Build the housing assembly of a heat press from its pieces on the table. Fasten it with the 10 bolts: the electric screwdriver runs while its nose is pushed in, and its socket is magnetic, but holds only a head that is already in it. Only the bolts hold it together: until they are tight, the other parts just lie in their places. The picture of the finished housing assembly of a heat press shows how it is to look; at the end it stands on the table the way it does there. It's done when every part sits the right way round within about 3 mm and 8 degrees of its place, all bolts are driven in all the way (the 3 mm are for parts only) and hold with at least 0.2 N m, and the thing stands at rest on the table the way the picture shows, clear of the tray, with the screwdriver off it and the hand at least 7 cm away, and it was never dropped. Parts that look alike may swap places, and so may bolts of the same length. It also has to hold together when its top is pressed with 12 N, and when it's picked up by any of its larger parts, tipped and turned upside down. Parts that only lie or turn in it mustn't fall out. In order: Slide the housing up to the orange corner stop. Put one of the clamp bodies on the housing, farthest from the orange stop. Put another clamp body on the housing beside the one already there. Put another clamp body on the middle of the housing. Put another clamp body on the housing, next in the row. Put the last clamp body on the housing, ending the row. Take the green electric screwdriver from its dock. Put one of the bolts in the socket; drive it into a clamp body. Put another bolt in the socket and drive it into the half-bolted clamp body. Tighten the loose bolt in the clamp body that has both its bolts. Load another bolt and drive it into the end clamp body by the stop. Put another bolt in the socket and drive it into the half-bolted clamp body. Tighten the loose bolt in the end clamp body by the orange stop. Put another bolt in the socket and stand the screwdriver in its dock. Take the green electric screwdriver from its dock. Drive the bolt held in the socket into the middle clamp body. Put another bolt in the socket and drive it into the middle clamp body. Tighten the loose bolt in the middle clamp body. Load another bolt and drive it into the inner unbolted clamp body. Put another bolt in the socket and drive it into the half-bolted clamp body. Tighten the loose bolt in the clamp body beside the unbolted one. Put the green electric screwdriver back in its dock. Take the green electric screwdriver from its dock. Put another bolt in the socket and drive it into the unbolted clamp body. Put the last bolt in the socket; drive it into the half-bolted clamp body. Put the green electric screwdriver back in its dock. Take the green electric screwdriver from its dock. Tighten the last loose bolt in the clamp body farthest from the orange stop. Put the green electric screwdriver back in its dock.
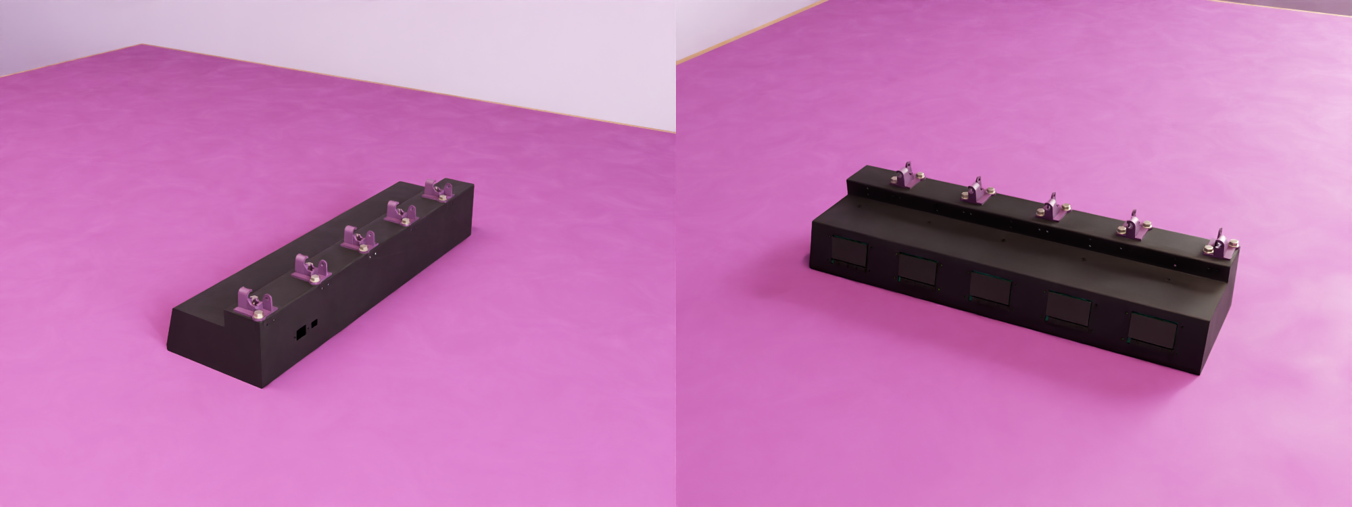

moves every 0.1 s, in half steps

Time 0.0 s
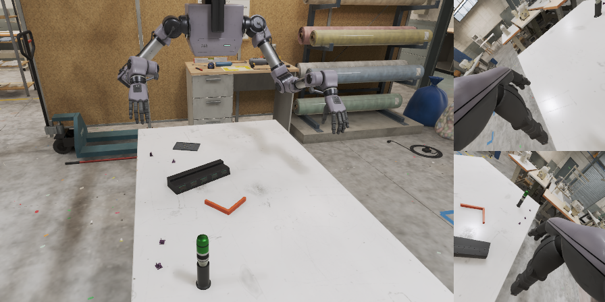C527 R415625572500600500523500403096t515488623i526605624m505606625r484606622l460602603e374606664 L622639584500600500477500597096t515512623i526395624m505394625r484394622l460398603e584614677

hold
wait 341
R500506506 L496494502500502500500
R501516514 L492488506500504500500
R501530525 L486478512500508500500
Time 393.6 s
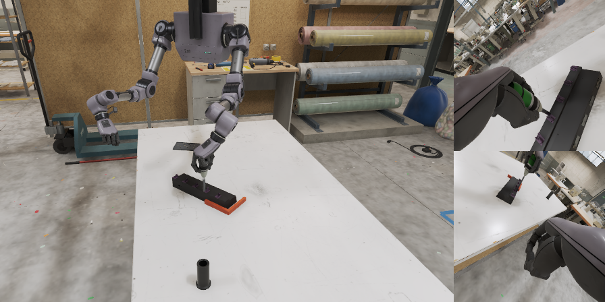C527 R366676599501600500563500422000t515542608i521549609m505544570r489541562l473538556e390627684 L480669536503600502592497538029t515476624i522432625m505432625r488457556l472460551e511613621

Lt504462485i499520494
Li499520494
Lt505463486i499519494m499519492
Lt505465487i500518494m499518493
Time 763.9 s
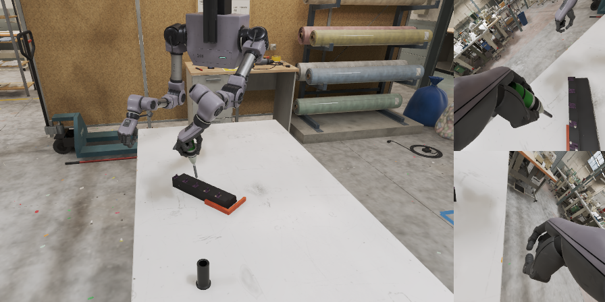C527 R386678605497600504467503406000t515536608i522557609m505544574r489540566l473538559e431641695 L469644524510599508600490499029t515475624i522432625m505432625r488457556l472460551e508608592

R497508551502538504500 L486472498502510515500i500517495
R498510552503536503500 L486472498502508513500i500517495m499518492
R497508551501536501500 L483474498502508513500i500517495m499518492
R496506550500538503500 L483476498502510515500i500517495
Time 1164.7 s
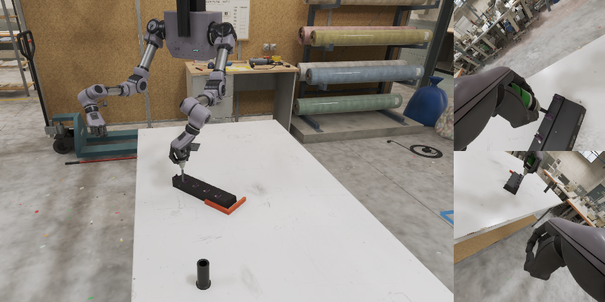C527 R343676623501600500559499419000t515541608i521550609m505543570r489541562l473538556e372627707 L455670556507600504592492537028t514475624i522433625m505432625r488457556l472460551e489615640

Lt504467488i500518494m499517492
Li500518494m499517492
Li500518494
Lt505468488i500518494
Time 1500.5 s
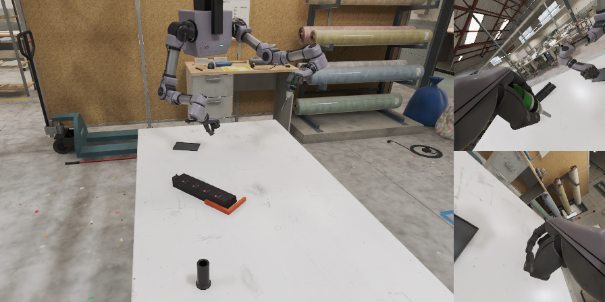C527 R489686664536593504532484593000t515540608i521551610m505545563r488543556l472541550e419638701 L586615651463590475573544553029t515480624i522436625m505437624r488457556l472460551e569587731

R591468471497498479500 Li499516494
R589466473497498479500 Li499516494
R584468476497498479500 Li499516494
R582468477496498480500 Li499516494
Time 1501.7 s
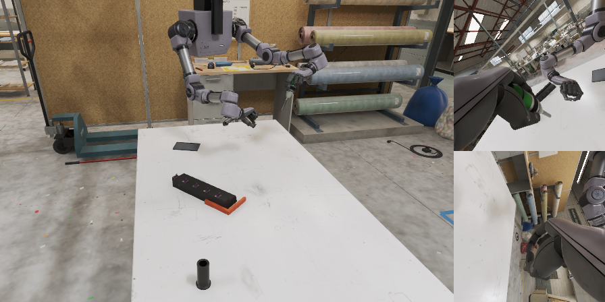C527 R547665648574568503518476596000t515540608i521551610m505545563r488543556l472541550e462630686 L586615651463590475573544553029t515480624i522436625m505437624r488457556l472460551e569587731

R584474473496500480500 Li499516494
R586470473495500479500 Li499516494
R581466476496498480500 Li499516494
R571464484498498485500 Li499516494
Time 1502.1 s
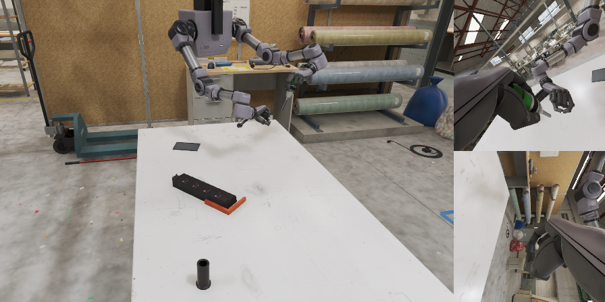C527 R565658643583556503513476596000t515540608i521551610m505545563r488543556l472541550e475619677 L586615651463590475573544553029t515480624i522436625m505437624r488457556l472460551e569587731

R558464493499500489500 Li499516494
R541464502498500493500 Li499516494
R524468506 Li499516494
R512476505 Li499516494
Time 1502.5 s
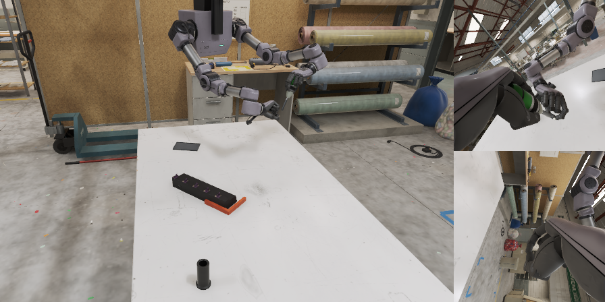C527 R575650642586551503511477597000t515540608i521551610m505545563r488543556l472541550e481613675 L586615651463590475573544553029t515480624i522436625m505437624r488457556l472460551e569587731

R506484503 Li499516494
Li499516494
R501496499 Li500516495
Li500516495
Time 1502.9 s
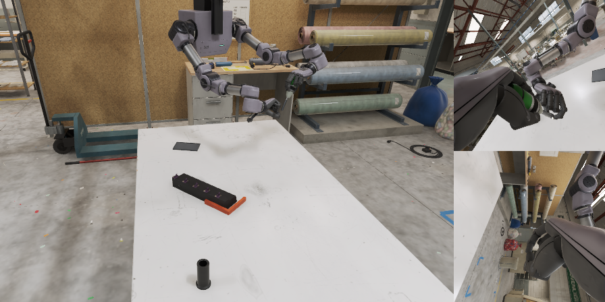C527 R576648643586551502511477597000t515540608i521551610m505545563r488543556l472541550e481613676 L586615651463590475573544553029t515480624i522436625m505437624r488457556l472460551e569587731

Li500516494
Lt503469490i500516494
R500500500 Lt503470491i500515495
Li500515495m499513494
Li500515495
Li500515495
Li500515495m499513495
Li500515495m499513495
Li500514495m499513495
Lt503471492i500514495
Lt503472492i500514495m499512494
Li500514495
Li500514495
Rt503505497 Lt503471492i500514495m499512495
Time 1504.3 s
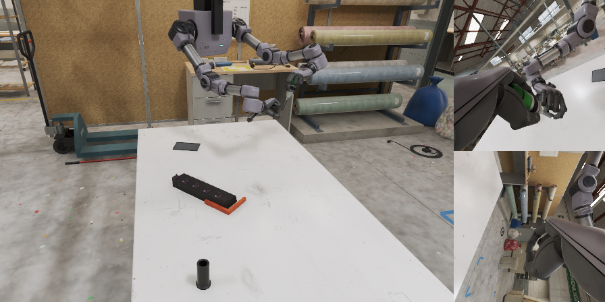C527 R576648643586551502511477597000t515540608i521551610m505545563r488543556l472541550e481613676 L586615651463590475573544553029t515480624i522436625m505437624r488457556l472460551e569587731

Li500514495
Lt503470491i500515495m499513494
Li500515495m499513494
Lt503471491i500514495m499513494
Li500514495
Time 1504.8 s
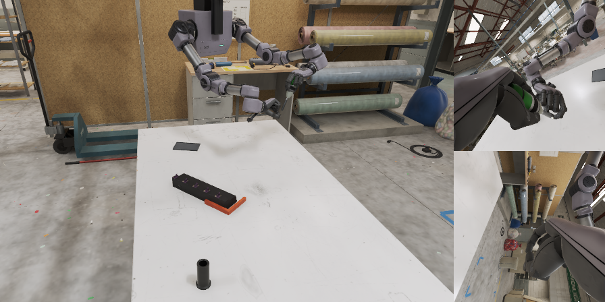C527 R576648643586551502511477597000t516540608i521551610m505545563r488543556l472541550e481613676 L586615651463590475573544553029t515480624i522436625m505437624r488457556l472460551e569587731

Li500514495m499512495
Li500514495
Lt503470491i500515495m499513494
Li500515495m499513494
Li500515495m499513494
Li500515495m499513494
Li500514495
Li500514495
Li500514495
Rt501506497 Li500514495
Li500515495
Li500515495
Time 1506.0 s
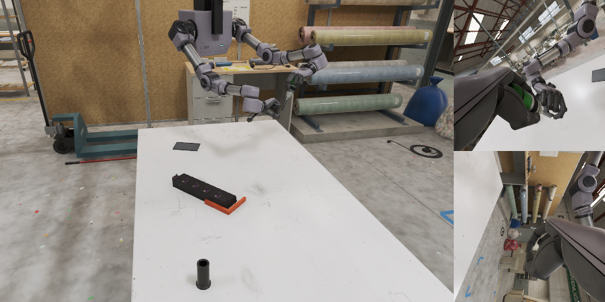C527 R576648643586551502511477597000t516540608i521551610m505545563r488543556l472541550e481613676 L586615651463590475573544553029t515480624i522436625m505437624r488457556l472460551e569587731

Li500515495
Li500514495
Rt501505498 Li500514495
Ri500495497 Li500514495
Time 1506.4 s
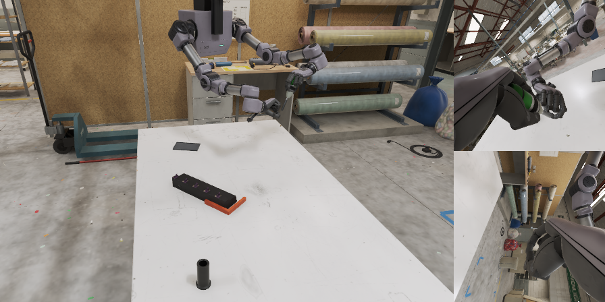C527 R576648643586551502511477597000t516541607i521549609m505545563r488543556l472541550e481613676 L586615651463590475573544553029t515480624i522436625m505437624r488457556l472460551e569587731

Li500515495
R500498500500500497500 Li500515495
R501494499t501505498 Li500515495
R501492499500498494500 Li500514495
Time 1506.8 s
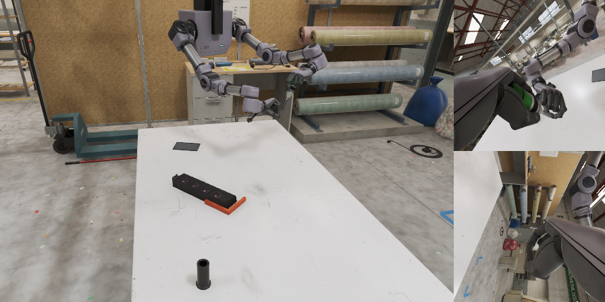C527 R576648643586550502511477597000t516542607i521549609m505545563r488543556l472541550e481613676 L586615651463590475573544553029t515480624i522436625m505437624r488457556l472460551e569587731

R501490499498496493500 Li500514495
R500490497498498493500 Li500514495
R501492499498498496500 Li500515495
R503496500 Li500515495
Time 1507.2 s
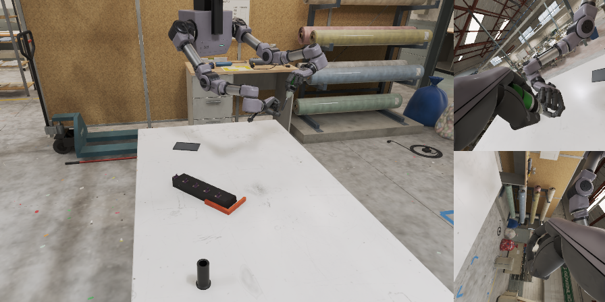C527 R576646643589546504508477597000t516542607i521549609m505545563r488543556l472541550e481613675 L586615651463590475573544553029t515480624i522436625m505437624r488457556l472460551e569587731

R503496500 Li500515495
R501496501 Li500514495
Li500514495
R501498501 Li500514495
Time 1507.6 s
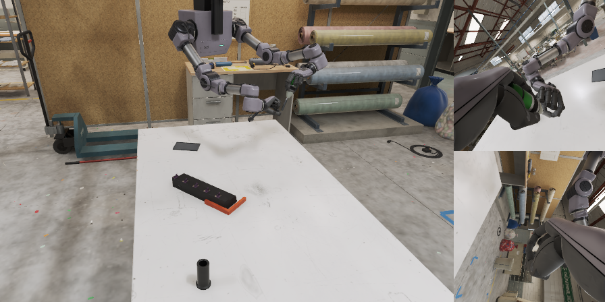C527 R576645643589546504508477597000t516542607i521549609m505545563r488543556l472541550e481613675 L586615651463590475573544553029t515480624i522436625m505437624r488457556l472460551e569587731

R501496501 Li500515495
R503496503 Li500515495
Li500515495
R503498500 Li500514495
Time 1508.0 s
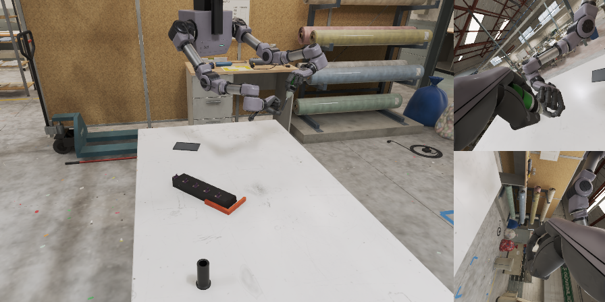C527 R577644643589546504508477597000t516542607i521549609m505545563r488543556l472541550e481613676 L586615651463590475573544553029t515480624i522436625m505437624r488457556l472460551e569587731

R503498500 Li500514495
R501498501 Li500514495
R500498503 Li500515495
R502498504 Li500515495
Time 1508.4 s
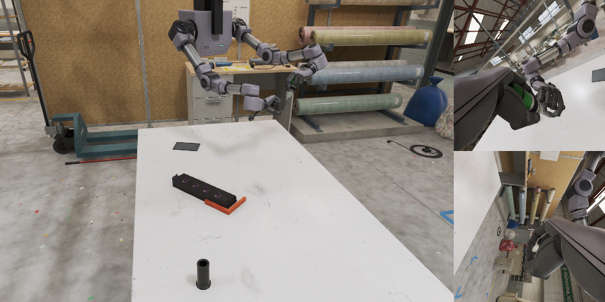C527 R577644643589546504508477597000t516542607i521549609m505545563r488543556l472541550e481613676 L586615651463590475573544553029t515480624i522436625m505437624r488457556l472460551e569587731

R503496503 Li500515495
Li500514495
R501496501 Li500514495
R501496501 Li500514495
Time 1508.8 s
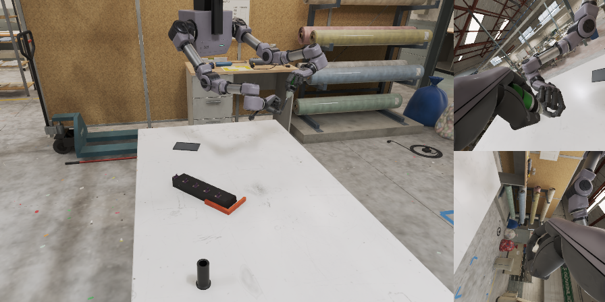C527 R577643644589546504508477597000t516542607i521549609m505545563r488543556l472541550e482613676 L586615651463590475573544553029t515480624i522436625m505437624r488457556l472460551e569587731

Li500514495
Li500515495m499513494
Li500515495m499513494
Li500515495m499513494
Li500515495m499513494
Li500515494m499513494
Li500514495
Li500514495
Li500515495m499513494
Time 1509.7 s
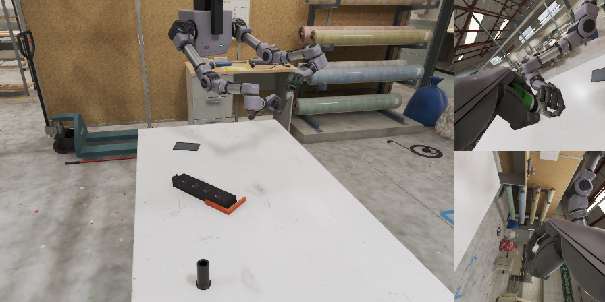C527 R577643644589546504508477597000t516542607i521549609m505545563r488543556l472541550e482613676 L586615651463590476573544553029t515480624i522436625m505437624r488457556l472460551e570587731

L499498501t504469491i500515495m499513494
Li500515495m499513494
L500500500i500515495m499513494
Rt501503499i500496498m500500501l500499501 L500500500500498500500i500515495m499513494
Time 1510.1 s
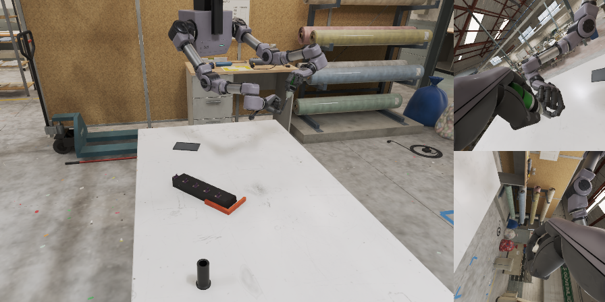C527 R577643644589546504508477597000t516542607i521549609m505545563r488543556l472541551e482613676 L586615651464590476573544553029t515480624i522436625m505437624r488457556l472460551e569588731

Rm500500502r500500501l500499502 L500498500501496501500t503470491i500515495m499513494
Rm500499503r500499502 L497498500i500515494m499513494
L497498497501496501500i500515494m499513494
Rr500499502l500499501 L500498497503494503500i500515494m499513494
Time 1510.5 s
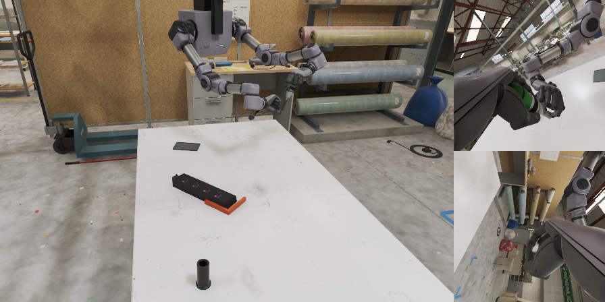C527 R577643644589546504508477597000t516542608i521549610m505544565r488542558l472540552e482613676 L586615651464590476571543556029t515480624i522436625m505437624r488457556l472460551e569590732

Rm500500501 L500498497503492503500t503469491i500515495
L503498497502492504500t503467489i499516494m499514493
L503498497502492504500i499516494
L501500499504490504500i499516494
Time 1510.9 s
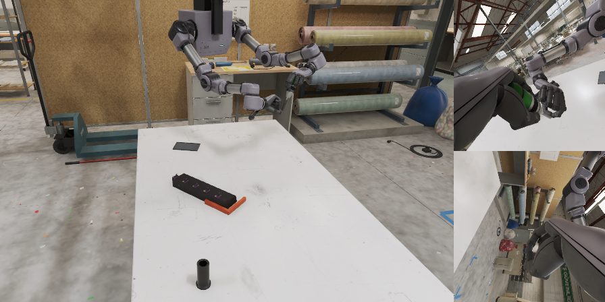C527 R577643644589546504508477597000t516542608i521549610m505544566r488541559l473539553e482613676 L586615650463590476566544561029t515480624i522436625m505437624r488457556l472460551e568592733

L500500500504488504500i499517494
L497502500506484505500t503467489i499517494m499515493
Ri500496497 L500500500507480507500t504466489i499517494
Rt500504498 L499500499509476508500i499517494
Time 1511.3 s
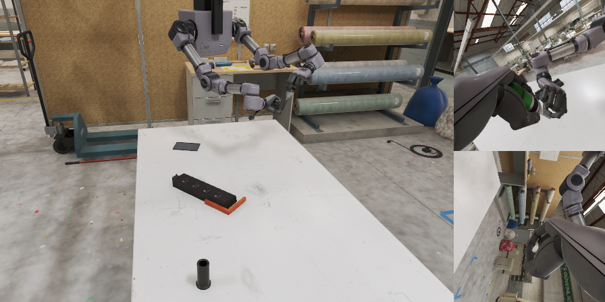C527 R577643644589546504508477597000t516541608i521549610m505544566r488541559l473539553e482613676 L586616651463590476556542572029t515480624i522436625m505437624r488457556l472460551e566597735

L500500497510472509500i499517494
L500500497510470509500t504467489i499516494
L500500497512468511500t504468490i499516494
L499500499513466509500i500516494m499514493
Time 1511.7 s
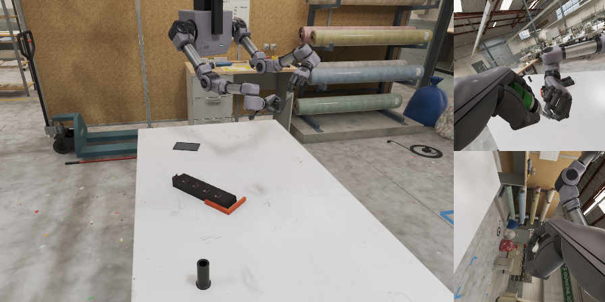C527 R577643644589546504508477597000t516541608i521549609m505544566r488541559l473539553e482613676 L586616650462589475534538586029t515480624i522436625m505437624r488457556l472460551e562604737

L499500499513468509500i500516494
L500502497512468511500i500516495m499514494
L501502499512466511500i500516494
Rt501505498i500495497m500500499r500501499l500501499 L501502499513466509500i499516494
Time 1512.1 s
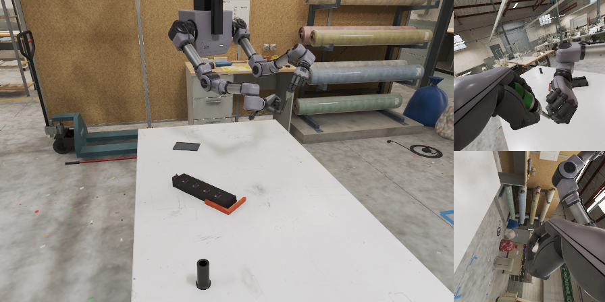C527 R577643644589546504508477597000t516541608i521549609m505544566r488541559l473539553e482613676 L586616650462589474509531595029t515480624i522436625m505437624r488457556l472460551e557609738

Rt501506498m500501498r500501498 L500500497515466511500i500516494
Rl500501498 L500500497513470509500t503469491i500516495
Rm500501498 L501500499512470508500i500515495m499514494
Rt500504498i500496497m500500499 L501502499510472509500i500515495m499514494
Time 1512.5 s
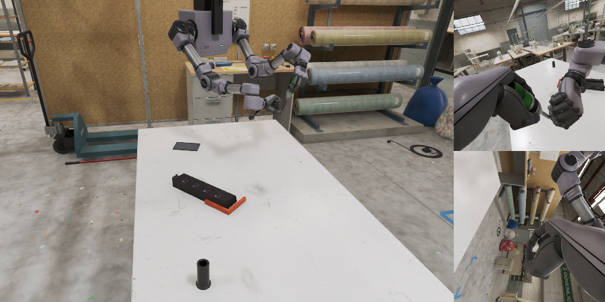C527 R577643644589546504508477597000t516542608i521549610m505545564r488542557l472540551e482613676 L587616650462589474485522596029t514480624i522436625m505436624r488457556l472460551e551612737

Rm500499501r500500501l500500501 L499502499509476508500t504470491i500515494
Rl500499502 L499500499507486504500i500515494m499513494
Rm500499502r500499502 L499500499t504471492i500514495m499513494
Lt504470491i500515495m499514494
Rm500500501 Lt505468490i500516494
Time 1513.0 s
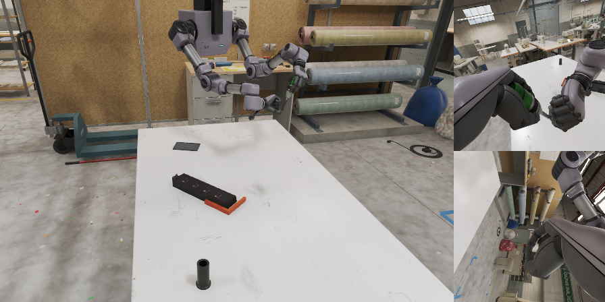C527 R577643644589546504508477597000t516542608i521549610m505544566r488542559l473539553e482613676 L587616650462589474476518595029t514480624i522436625m505436624r488457556l472460551e548612736

Li499516494m499515493
Li499516494
Li499516494
Li499516494
L500498500t504467489i499516494
Li499516494
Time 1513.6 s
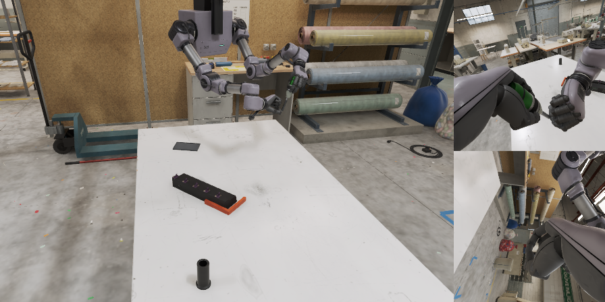C527 R577643644589546504508477597000t516542608i521549610m505544566r488541559l473539553e482613676 L587616650462589474476518596029t515480624i522436625m505437624r488457556l472460551e548612736

L501496501i499517494
L501494501i499517494
Lt504467490i499517494
L503496500i499516494
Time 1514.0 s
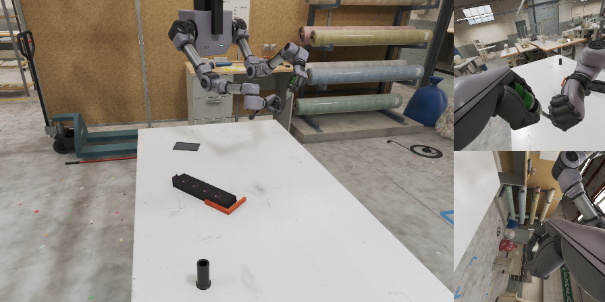C527 R577643644589546504508477597000t516542608i521549610m505544566r488541559l473539553e482613676 L587615650462589474476518596029t515480624i522436625m505437624r488457556l472460551e548612736

Lt504468490i499516494
Lt504469491i500516495m499514494
Rt501505498 Li500515495m499514494
Rm500500499r500501499 Lt504470491i500515495m499513494
Rm500501498r500501498l500501499 Lt503471492i500515495m499513494
Rt501506498i500494496 Lt503472492i500514495m499513494
Rm500501498r500501498l500501498 Li500514495m499513494
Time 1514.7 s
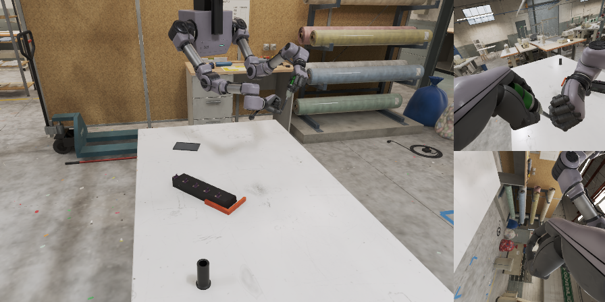C527 R577643644589546504508477597000t516542608i521549610m505545564r488543557l472540552e482613677 L587615650462589474476518596029t515480624i522436625m505436624r488457556l472460551e549612736

Rt501504498i500495497 Li500514495
Rt500503498 Lt503471492i500515495m499513494
Ri500496497m500499501r500499501l500499501 Lt503470491i500516494m499514494
Rt500502499i500498498m500499503r500498503l500499503 Lt503469491i500516494m499514494
R499502499m500499504r500498504l500499504 Li500515495m499514494
R499504499m500499504r500499504l500499503 Lt504469491i500515495m499514494
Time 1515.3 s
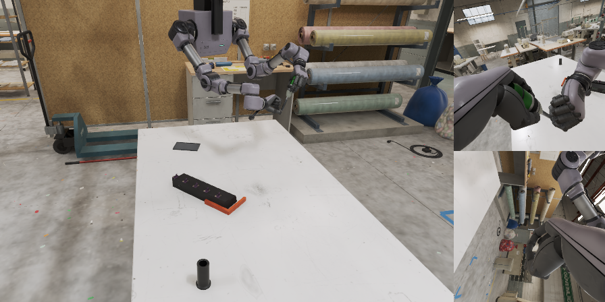C527 R577643644589546504508477597000t516542608i521550610m505544566r488541559l473539554e482613676 L587615650462589474476518596029t515480624i522436625m505436624r488457556l472460551e549612736

R497508497 Li500515495m499514494
R497510497m500500502 Lt504470491i500515495m499514494
R496514496 Li500515495
R493520493t500501500i500498499l500500501 Li500515494m499513494
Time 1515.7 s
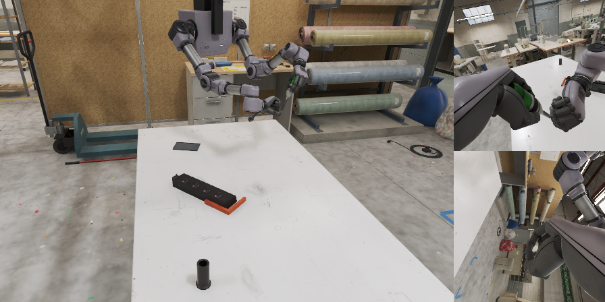C527 R576645644589546504508477597000t516542608i521550610m505544569r489541561l473538555e481613676 L587615650462589474476518596029t515480624i522436625m505437625r488457556l472460551e549612736

R490526491r500500501 Li500515494m499513494
R488530489 Li500515495m499513494
R488530489m500500501 Lt503468490i500516494m499514493
R488526492 Lt504467489i499517494m499515493
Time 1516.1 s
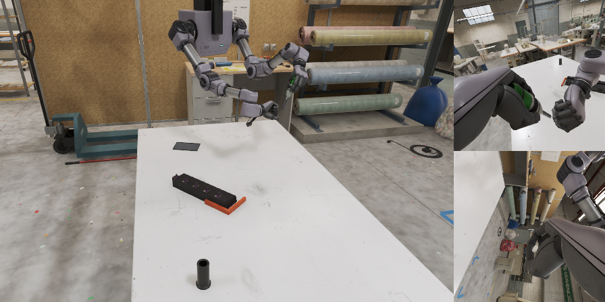C527 R574652642589546504508477597000t516542608i521550610m505544569r489541562l473538556e481611673 L587615650462589474476518596029t515480624i522436625m505436624r488457556l472460551e549612736

R491520495 Li499517494
R493514496 Li499517494
R497508497l500500501 Li499517494
Li499517494
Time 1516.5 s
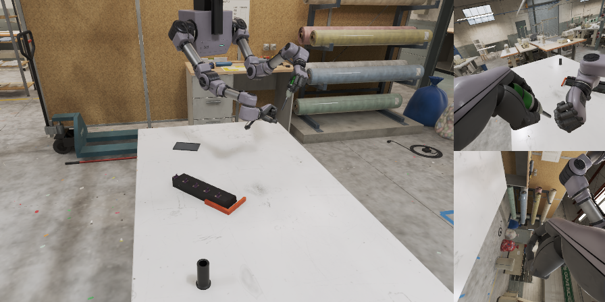C527 R572655641589546504508477597000t516542608i521550610m505544570r489541562l473538556e480611672 L587615650462589474476518596029t515480624i522436625m505437624r488457556l472460551e549612736

Lt503467490i499517494
Rm500500501 Li499517494
Rr500499501 Li499517494
Lt504469490i500516494m499514493
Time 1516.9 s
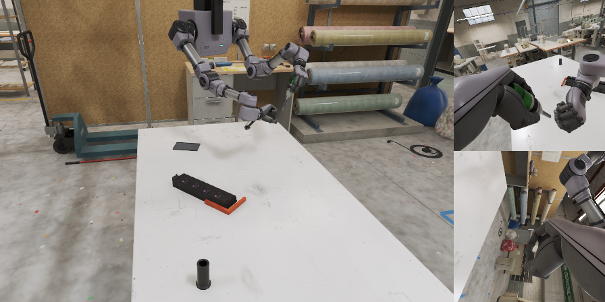C527 R572655641589546504508477597000t516542608i521550610m505544571r489541562l473538557e480611672 L587615650462589474476518596029t515480624i522436625m505437624r488457556l472460551e549612736

Lt504469491i500516495m499514494
Li500515495m499514494
Lt503470491i500515495m499514494
Li500515495m499513494
Lt503471492i500515495m499513494
Lt503472492i500515495m499513494
Li500515495m499513494
Li500514495m499513494
Lt503471492i500515495m499513494
Lt503470492i500515495m499514494
Lt503470491i500516495m499514494
Li500515495m499514494
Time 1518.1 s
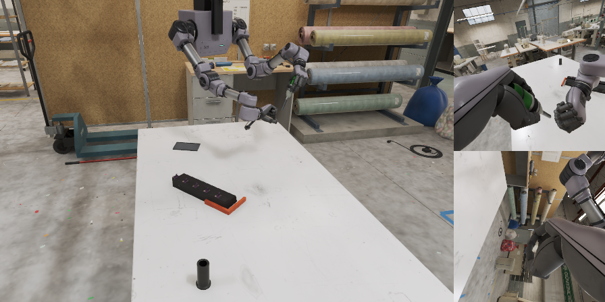C527 R572655641589546504508477597000t516542608i521550610m505544571r489540563l473538557e480611672 L587615650462589474476518596029t515480624i522436625m505436625r488457556l472460551e549612736

Li500515495
Lt503471492i500515495m499513494
Li500515495m499513494
Li500514495m499513494
Lt503472492i500514495m499513494
Li500514495m499513494
Li500514495m499513494
R497500497501502501500 L503500503t503471492i500515495m499513494
R493502496503506503500 L505504507501502499500i500515495m499513494
R484506494506510508500 L508512515501506496500i500515495m499513494
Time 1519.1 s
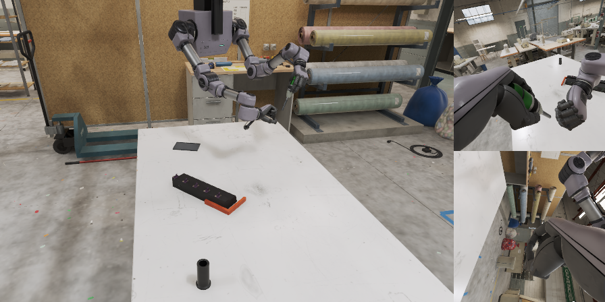C527 R571655640588548502511476596000t516542608i521550610m505544571r489540563l473538557e479612673 L588616651462589475478518596029t515480624i522436625m505436625r488457556l472460551e549612736

R475510491508514515500 L510518525503508494500i500515495m499513494
R468512487511520521500 L514524532502510491500i500515495m499513494
R462514485512524522500 L516528533504514490500i500515495m499513494
R461514484514524521500 L517530532504514490500i500514495m499513494
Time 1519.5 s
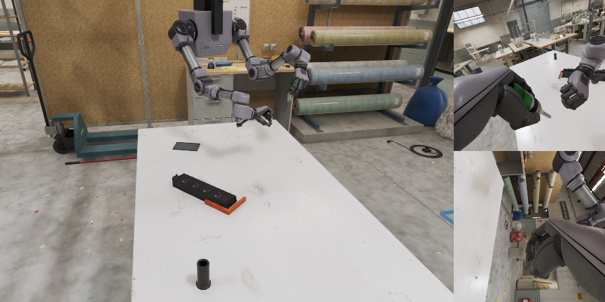C527 R564659637579561494530471591000t516542608i521550610m505544571r489540563l473538557e473620677 L591622658466592480487517598029t515480624i522436625m505436625r488457556l472460551e551615741

R459514482514524521500 L520530534504514490500i500514495m499513494
R462514482512524522500 L517530535504514490500i500514495m499513494
R464512481514524523500 L518528537504514490500i500515495m499513494
R465512479514524523500 L518528537504512490500i500515495m499513494
